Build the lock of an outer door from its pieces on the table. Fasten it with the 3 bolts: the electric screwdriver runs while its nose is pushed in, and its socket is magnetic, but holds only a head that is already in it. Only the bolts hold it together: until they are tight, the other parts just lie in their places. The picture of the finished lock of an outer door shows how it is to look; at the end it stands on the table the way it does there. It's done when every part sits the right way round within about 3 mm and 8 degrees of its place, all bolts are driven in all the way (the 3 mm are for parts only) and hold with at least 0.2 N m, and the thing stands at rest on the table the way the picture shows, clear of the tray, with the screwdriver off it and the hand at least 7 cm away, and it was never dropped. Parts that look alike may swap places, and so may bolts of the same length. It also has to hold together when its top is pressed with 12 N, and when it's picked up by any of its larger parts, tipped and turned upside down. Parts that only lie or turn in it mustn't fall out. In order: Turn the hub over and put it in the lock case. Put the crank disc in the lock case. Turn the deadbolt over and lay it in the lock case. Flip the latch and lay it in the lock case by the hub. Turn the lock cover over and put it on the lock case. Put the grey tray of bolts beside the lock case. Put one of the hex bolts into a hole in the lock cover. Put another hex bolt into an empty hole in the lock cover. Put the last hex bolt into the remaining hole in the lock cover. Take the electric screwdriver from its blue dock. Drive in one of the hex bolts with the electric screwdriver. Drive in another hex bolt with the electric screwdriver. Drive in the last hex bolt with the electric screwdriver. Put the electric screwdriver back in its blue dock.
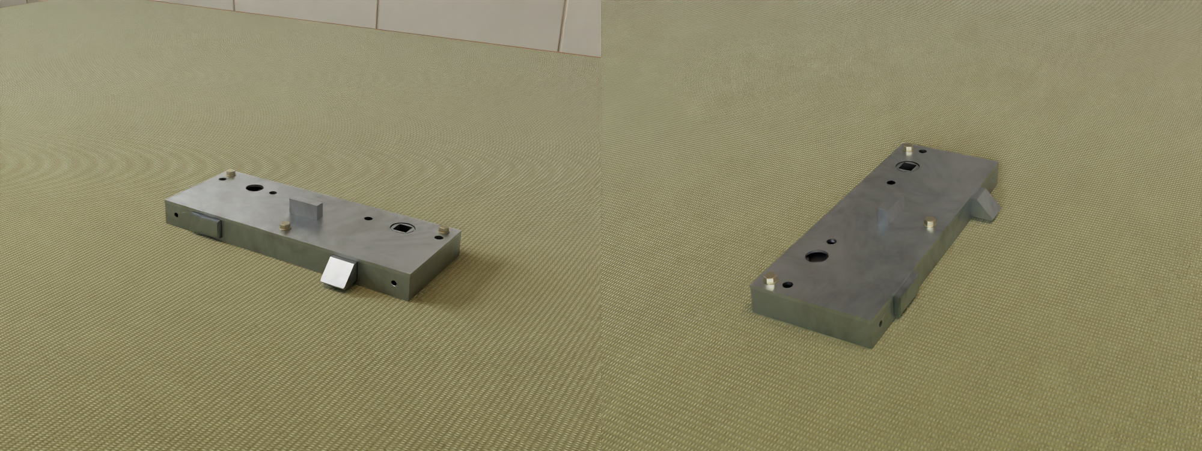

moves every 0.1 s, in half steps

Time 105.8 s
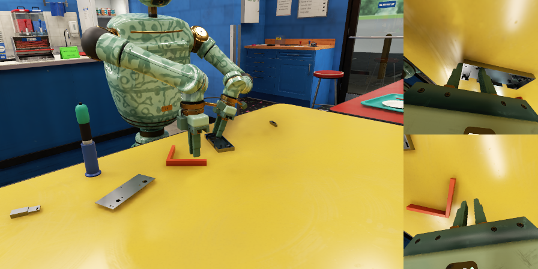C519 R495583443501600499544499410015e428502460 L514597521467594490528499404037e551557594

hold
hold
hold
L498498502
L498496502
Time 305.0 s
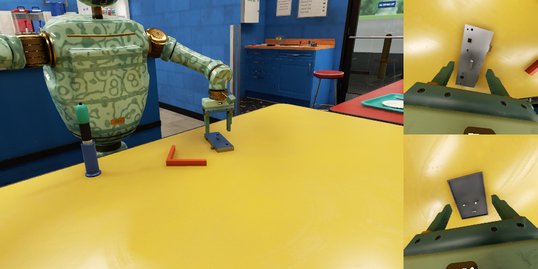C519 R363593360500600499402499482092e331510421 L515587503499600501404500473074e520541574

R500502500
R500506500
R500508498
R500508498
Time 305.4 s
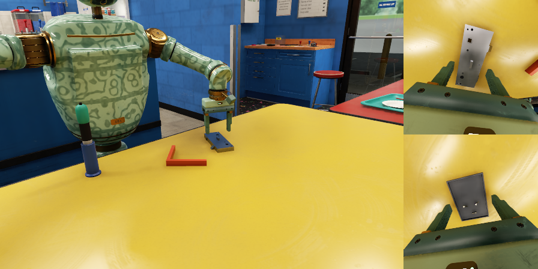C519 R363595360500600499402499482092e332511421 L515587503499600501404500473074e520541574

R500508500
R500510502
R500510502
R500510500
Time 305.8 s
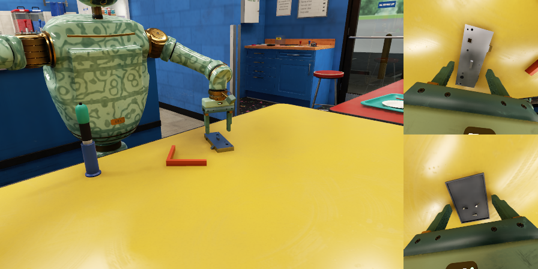C519 R363597360499600499402499482092e333512421 L515587503499600501404500473074e520541574

R498508500
R498506500
R498504500
hold
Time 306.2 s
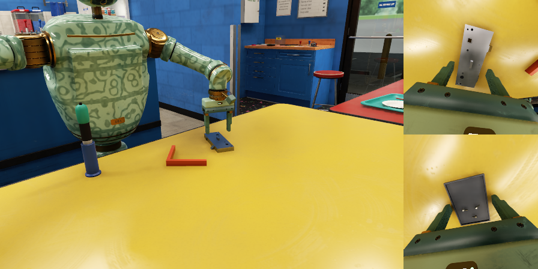C519 R363599360500600499402499482092e334513420 L515587503499600501404500473074e520541574

hold
R500498502500500500497
hold
R500500500500500500497
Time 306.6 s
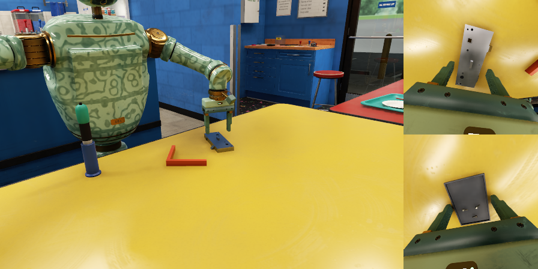C519 R363599360499600499402499482086e334513420 L515587503499600501404500473074e520541574

hold
R500500500500500500497
hold
R500498502500500500497
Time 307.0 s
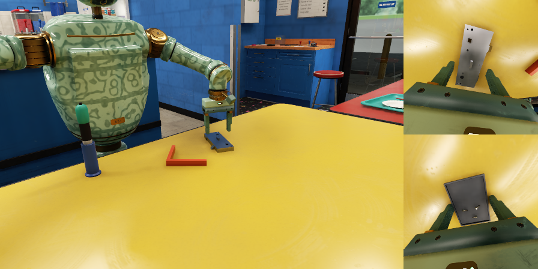C519 R363599360499600499402499482080e334513420 L515587503499600501404500473074e520541574

hold
R498498500500500500497
hold
R500498500500500500497
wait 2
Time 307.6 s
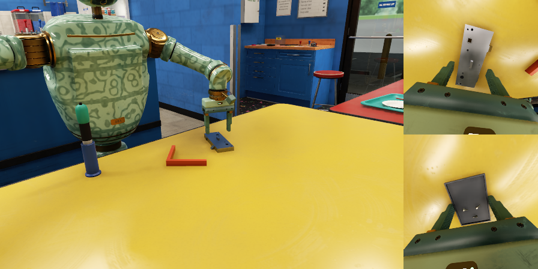C519 R363599360500600499402499482078e334513420 L515587503499600501404500473074e520541574

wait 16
R500498500500500500490
R500494500500500500490
R498488500500500500490
R498476502
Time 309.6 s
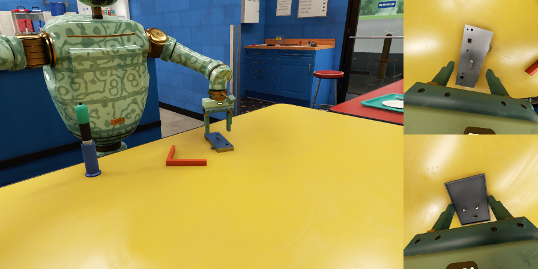C519 R363599360499600499402499482078e334513420 L515587502499600501404500473074e520541574

R500462502
R502444502
R502436502
R500434500
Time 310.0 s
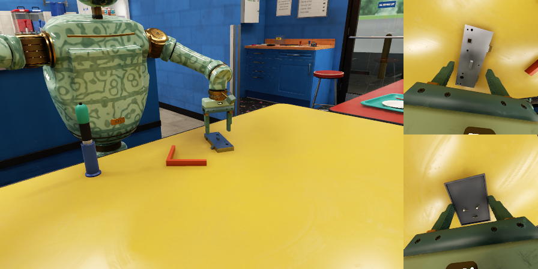C519 R363589360499600499402499482078e330509421 L515587502499600501404500473074e520541574

R502440500
R502452502
R500466502
R500480500
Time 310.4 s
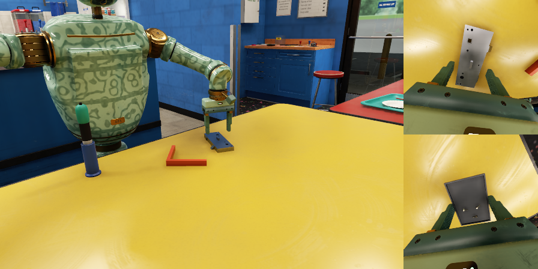C519 R363581360499600499402499482078e328507422 L515587502499600501404500473074e520541574

hold
hold
hold
hold
hold
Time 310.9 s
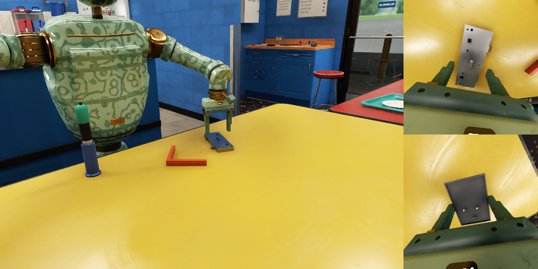C519 R363580360499600499402499482078e328506422 L515587502499600501404500473074e520541574

B500502500
B500507500
B500514500
B500521500
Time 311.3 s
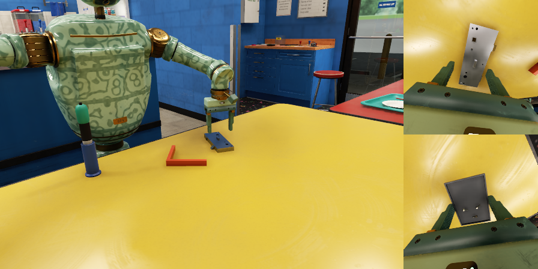C519 R366580362500600500402500482078e331506424 L518587505500600501404500473074e523541576

B500528500
B500534500
B500541500
B500547500
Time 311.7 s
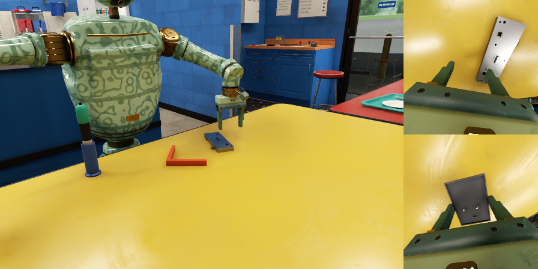C519 R378580372500600500402500482078e341506433 L530587515500600501404500473074e533541585

R502490504 B500552500
B500557500
B500561500
B500564500
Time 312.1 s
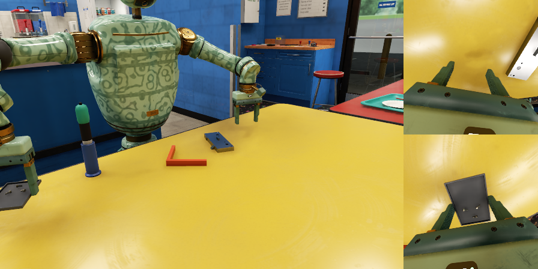C519 R397580389500600499402499482078e359506449 L549587531500600501404500473074e551541601

B500567500
B500569499
B500571499
B500571500
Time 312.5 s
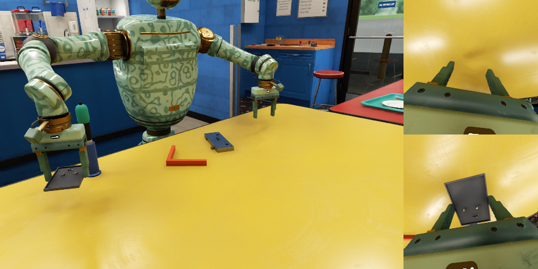C519 R419580408500600499402499482078e381506468 L571587551500600501404500473074e574541620

B500571500
B500571500
B500569500
B500566500
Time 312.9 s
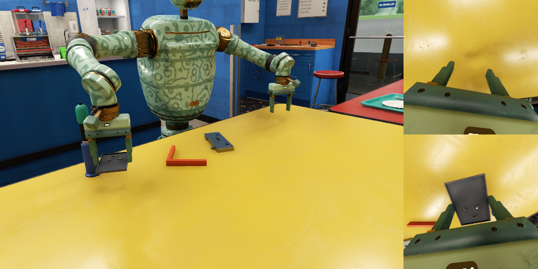C519 R441580428499600499402499482078e404506488 L594587570499600501404500473074e596541639

B500563500
B500560500
B500556500
B500551500
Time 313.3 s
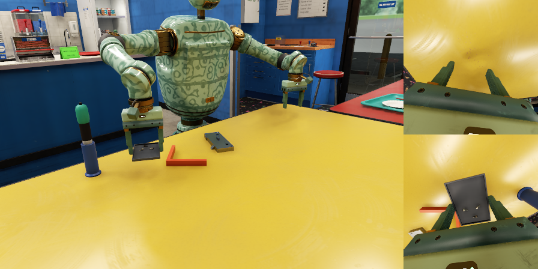C519 R460580444499600499402499482078e423506505 L613587587499600501404500473074e616541656

B500545500
B500539500
B500532500
B500526500
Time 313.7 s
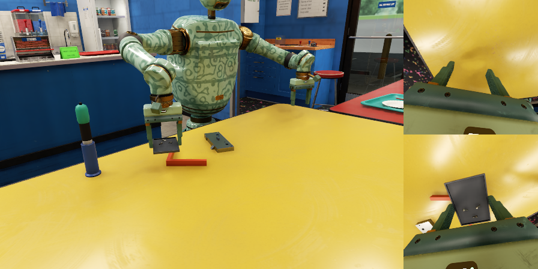C519 R472580454499600499402499482078e436506516 L625587597499600501404500473074e629541667

B500519500
B500512500
hold
hold
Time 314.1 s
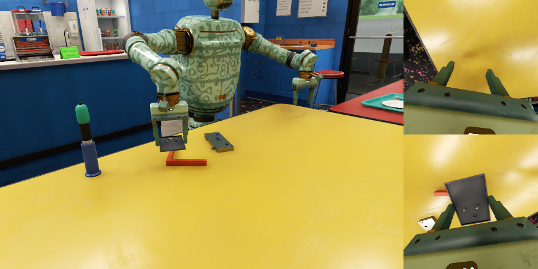C519 R475580457499600499402499482078e441506520 L628587600499600501404500473074e633541671

hold
hold
hold
hold
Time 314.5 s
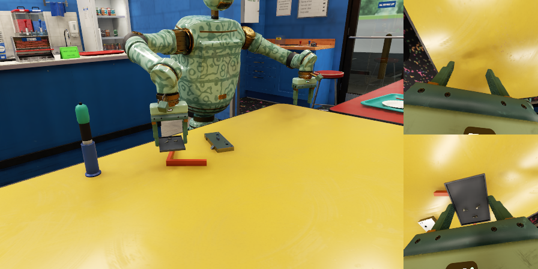C519 R475580457499600499402499482078e441506519 L628587600499600501404500473074e633541671

hold
hold
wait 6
R504492506
R512490516
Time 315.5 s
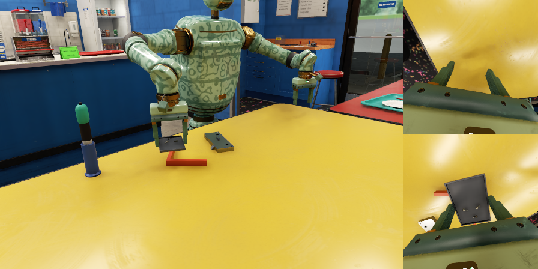C519 R475580457499600499402499482078e440506520 L628587599499600501404500473074e633541671

R524486530
R538484548
R550484562
R560486570
